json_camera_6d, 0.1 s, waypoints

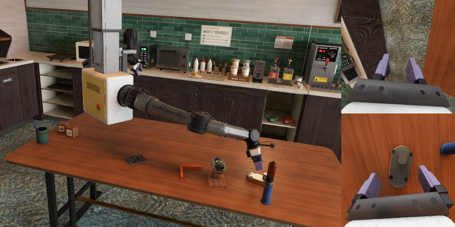R 492 282 1605, 33 94 10, -28 20 -94, 92. L -258 -336 2348, 26 63 73, -48 75 -47, 43. Base. Camera 867, 6 -94 -33
{"right": {"position": [0.492, 0.282, 1.605], "rotation": [0.902, -0.279, -0.330, -0.281, 0.201, -0.938], "gripper": 0.092}, "left": {"position": [-0.258, -0.336, 2.348], "rotation": [0.839, 0.224, -0.495, -0.475, 0.746, -0.467], "gripper": 0.043}, "base": [0.000, 0.000, 0.000]}

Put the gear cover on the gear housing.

{"right": {"position": [0.504, 0.321, 1.599], "rotation": [0.715, -0.347, -0.607, -0.557, 0.243, -0.794], "gripper": 0.089}, "left": {"position": [-0.258, -0.336, 2.348], "rotation": [0.843, 0.216, -0.493, -0.470, 0.741, -0.479], "gripper": 0.043}, "base": [0.000, 0.000, -0.001]}
